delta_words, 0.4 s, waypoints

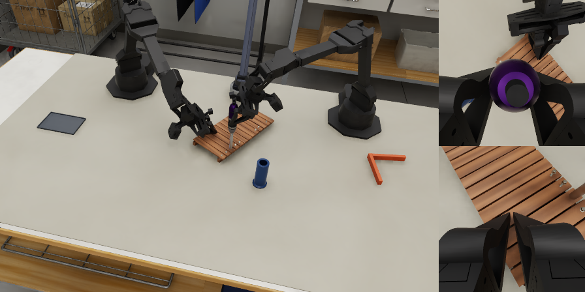R 16 852 975, 61 77 20, 30 1 -95, 4. L 74 731 899, -43 90 -2, -5 -1 100, 30. Camera 887, 3 69 73, 100 -4 0

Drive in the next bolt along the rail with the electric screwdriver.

R right 0 L right 0 close 5
